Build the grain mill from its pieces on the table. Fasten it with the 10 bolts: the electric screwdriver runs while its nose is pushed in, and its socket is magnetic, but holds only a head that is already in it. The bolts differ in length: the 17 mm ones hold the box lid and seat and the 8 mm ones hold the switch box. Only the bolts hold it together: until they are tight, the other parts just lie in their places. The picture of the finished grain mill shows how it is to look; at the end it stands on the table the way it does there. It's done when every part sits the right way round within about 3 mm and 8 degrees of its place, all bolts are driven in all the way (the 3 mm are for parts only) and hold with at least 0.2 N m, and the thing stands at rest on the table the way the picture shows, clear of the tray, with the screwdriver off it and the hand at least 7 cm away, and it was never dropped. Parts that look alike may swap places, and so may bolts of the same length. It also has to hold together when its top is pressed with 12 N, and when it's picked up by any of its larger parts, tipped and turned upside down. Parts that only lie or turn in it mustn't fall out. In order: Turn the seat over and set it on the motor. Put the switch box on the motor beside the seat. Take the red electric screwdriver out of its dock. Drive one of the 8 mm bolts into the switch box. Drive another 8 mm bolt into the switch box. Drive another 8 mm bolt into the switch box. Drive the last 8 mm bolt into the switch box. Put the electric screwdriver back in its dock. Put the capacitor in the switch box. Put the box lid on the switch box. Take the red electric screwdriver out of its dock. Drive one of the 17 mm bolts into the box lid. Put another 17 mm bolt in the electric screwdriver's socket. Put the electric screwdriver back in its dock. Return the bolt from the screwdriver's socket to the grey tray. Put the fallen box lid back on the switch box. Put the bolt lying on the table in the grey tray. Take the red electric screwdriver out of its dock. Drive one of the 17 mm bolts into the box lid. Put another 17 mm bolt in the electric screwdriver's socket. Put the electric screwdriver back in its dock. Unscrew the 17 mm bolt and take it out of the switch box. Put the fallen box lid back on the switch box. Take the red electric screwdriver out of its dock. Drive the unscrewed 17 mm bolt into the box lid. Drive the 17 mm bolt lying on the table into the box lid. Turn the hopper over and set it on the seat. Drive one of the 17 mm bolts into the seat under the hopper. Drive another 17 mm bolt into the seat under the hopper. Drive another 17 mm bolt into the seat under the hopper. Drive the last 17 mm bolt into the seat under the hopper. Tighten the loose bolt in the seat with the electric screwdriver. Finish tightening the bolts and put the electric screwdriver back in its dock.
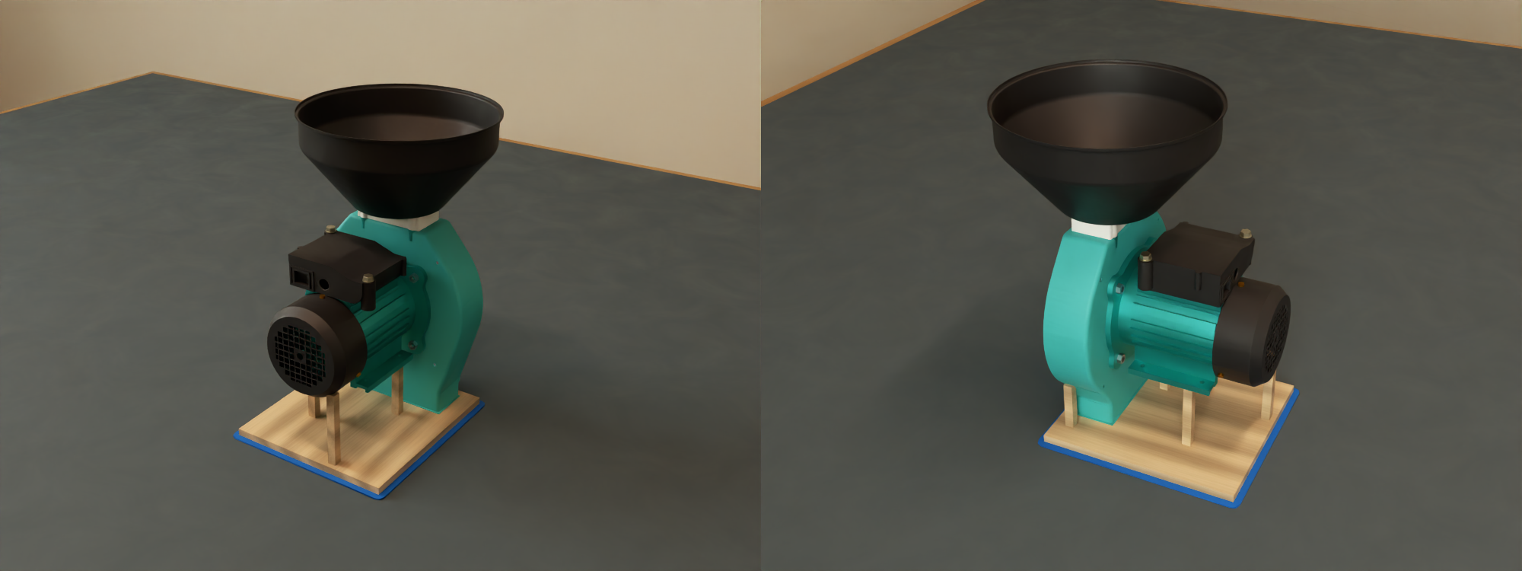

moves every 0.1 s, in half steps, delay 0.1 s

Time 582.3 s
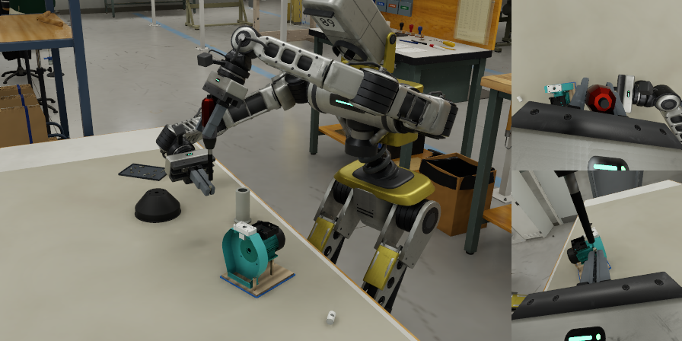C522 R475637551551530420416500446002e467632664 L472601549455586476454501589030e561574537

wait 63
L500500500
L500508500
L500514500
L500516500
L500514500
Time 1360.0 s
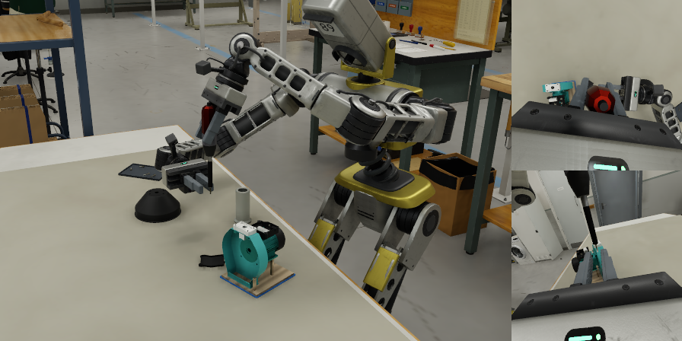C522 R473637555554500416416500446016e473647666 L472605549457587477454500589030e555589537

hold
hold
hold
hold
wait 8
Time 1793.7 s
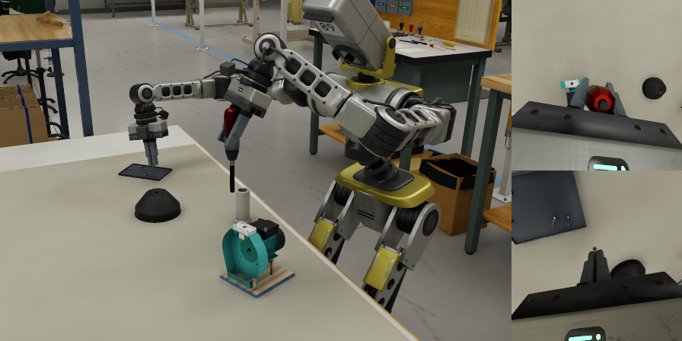C522 R425663654516596476591476465002e474616710 L481601542457587477454500589030e562590530

R546470408486552467500 L449476544
R548472408488550465500 L463492531
R546474408490550463500 L478504519
R543474406491548461500 L491510509
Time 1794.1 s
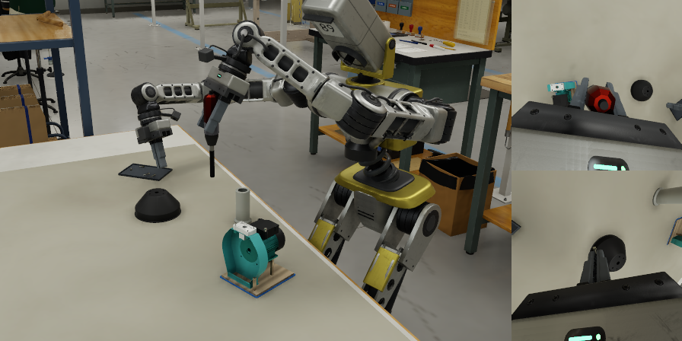C522 R435656633527587459562451438002e472619705 L472599549456587477454500589030e555586539

R544474408493546459500 L498510502e502500496
R546474408495544458500 L500506500
R548476410495544456500
R546478410496542452500
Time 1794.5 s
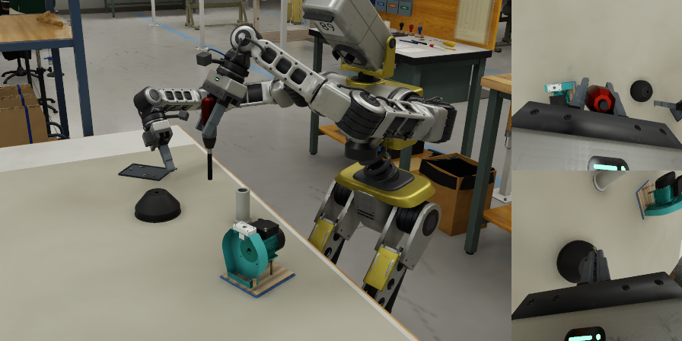C522 R444651615536576446525437427002e470622700 L472601549456587477454500589030e555587538

R544478410498538450500
R544476410498536450500
R546476410500536450500
R544476412500532448500
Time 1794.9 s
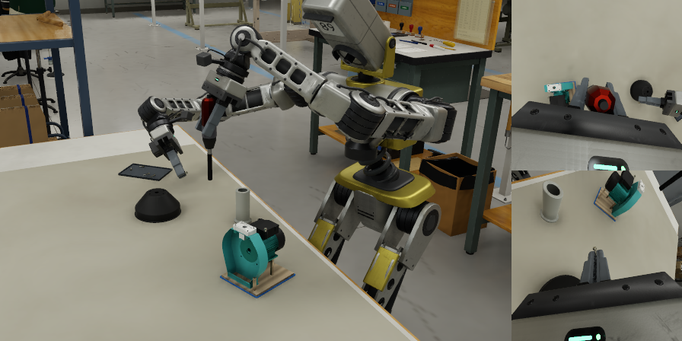C522 R454646595544560433478435427002e468628692 L472601549456587477454500589030e555587538

R544476412502530445500
R542478410503528443500
R544480410503524443500e500522448
R544484412503522443500
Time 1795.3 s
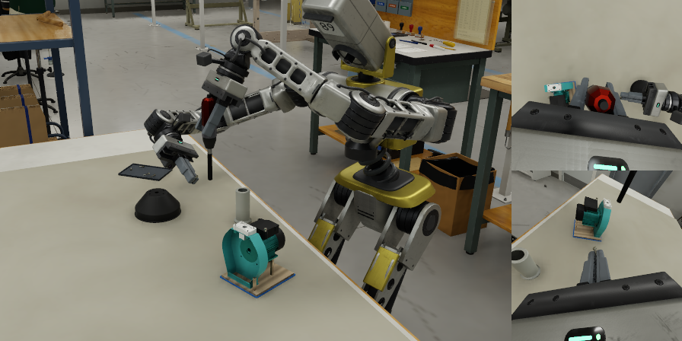C522 R465641572551539423435459436002e468635678 L472600549456587477454500589030e555587538

R542484412503518443500
R537488421504514447500
R532490434505512453500
R523494453502508468500
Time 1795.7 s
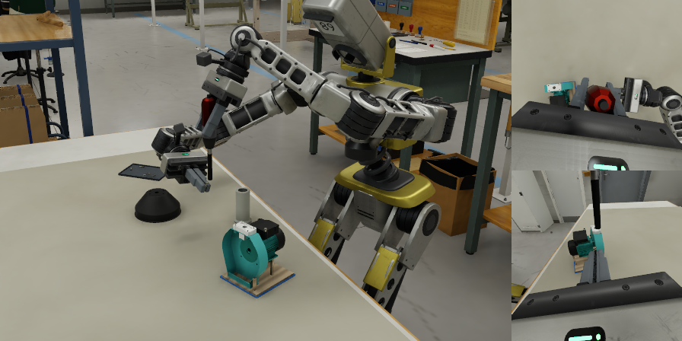C522 R474638554554521418418492444002e470641666 L472601549456587477454500589030e555587538

R515496472502504480500
R507498487
R502498496500502498500
hold
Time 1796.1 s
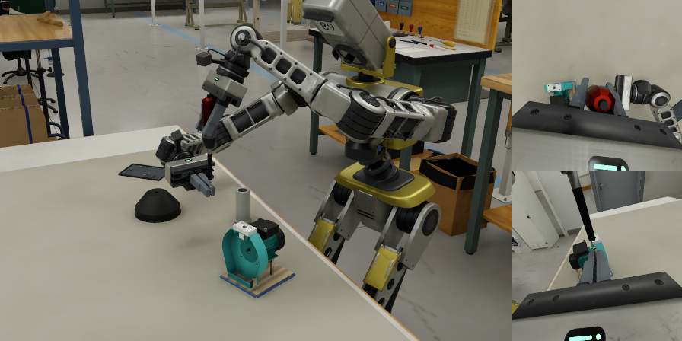C522 R476637550554516417416500446002e471642662 L472601549456587477454500589030e555587538

R500500502
hold
hold
hold
hold
hold
hold
hold
hold
hold
R500500500
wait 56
L502500500
L502508500
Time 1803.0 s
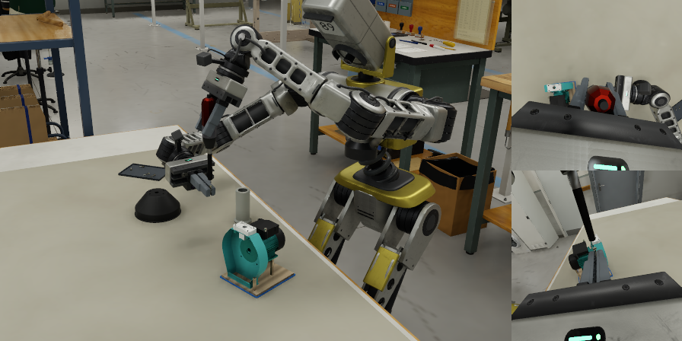C522 R476637551553516417416500446002e471642663 L472601549456587477454500589030e555587538

L502514498
L502516498
L502516500
L500514500
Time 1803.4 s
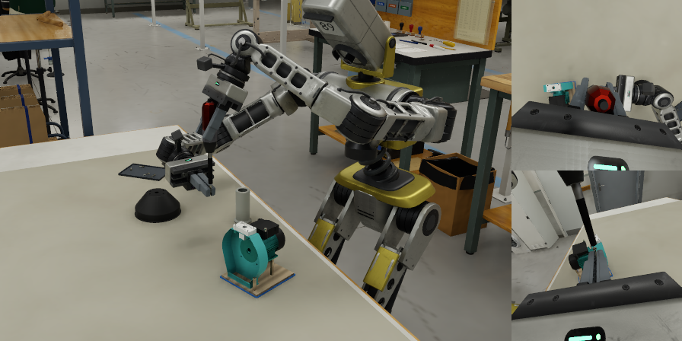C522 R476637551553516417416500446002e471642663 L472604549456587477454500589030e556589537

R500498500496500498500 L500510500
R500496500487500491500 L500508500
R502498498480500486500 L500506500
R502496498478500486500 L500508500
